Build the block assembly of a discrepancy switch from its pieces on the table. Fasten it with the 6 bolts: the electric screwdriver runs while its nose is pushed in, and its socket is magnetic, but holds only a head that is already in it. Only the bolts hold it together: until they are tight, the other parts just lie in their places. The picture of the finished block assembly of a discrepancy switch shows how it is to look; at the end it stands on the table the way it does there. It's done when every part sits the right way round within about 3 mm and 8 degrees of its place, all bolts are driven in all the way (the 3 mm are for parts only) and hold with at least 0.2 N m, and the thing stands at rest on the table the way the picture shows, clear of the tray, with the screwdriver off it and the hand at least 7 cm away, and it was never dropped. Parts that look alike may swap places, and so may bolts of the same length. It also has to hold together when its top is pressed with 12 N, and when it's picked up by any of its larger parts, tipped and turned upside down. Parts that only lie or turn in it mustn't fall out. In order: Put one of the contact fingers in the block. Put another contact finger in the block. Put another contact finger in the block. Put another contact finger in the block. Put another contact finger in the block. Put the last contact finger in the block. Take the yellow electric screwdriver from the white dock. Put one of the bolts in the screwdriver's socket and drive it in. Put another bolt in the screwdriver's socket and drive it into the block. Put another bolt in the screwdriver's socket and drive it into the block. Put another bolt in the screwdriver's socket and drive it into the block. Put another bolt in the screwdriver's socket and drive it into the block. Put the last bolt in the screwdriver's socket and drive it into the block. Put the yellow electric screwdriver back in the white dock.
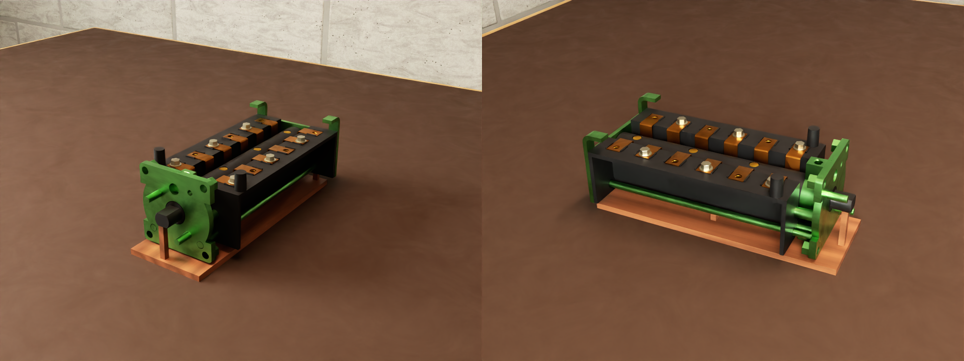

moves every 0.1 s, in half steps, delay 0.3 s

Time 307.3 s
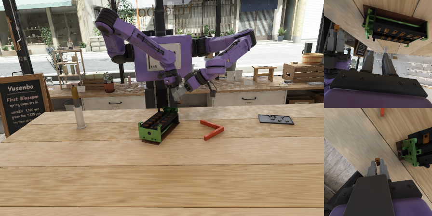C520 R520593532524597491449505414013e439494521 L515577495424556532460499408027e605524543

R538468436479488471500 L582506525511498529500
R528476450482492476500 L558510522510498525500
R520484463486494481500 L537510520508500519500
R515486472488496487500 L513510518507500513500
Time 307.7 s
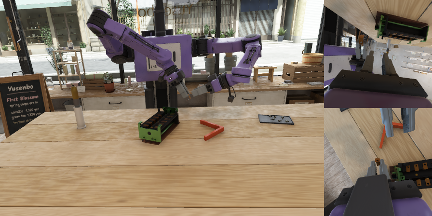C520 R529584516550584480460502409013e431494520 L536577500414537534463498407027e617532554

R510490480491498491500 L498508514
hold
R502498496
L498500501
